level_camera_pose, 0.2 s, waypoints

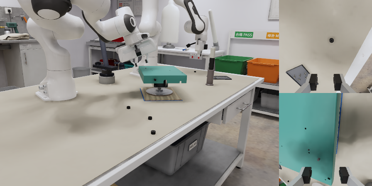R 11 183 1217, 34 94 2, -94 34 -8, 48. L 465 204 1788, -1 100 -1, 44 1 90, 28. Camera 345, 0 28 96, 100 -2 0
R503546554534594502406534492048 L616551697499600499544501590028

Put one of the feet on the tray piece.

L614562702500600499538501592028
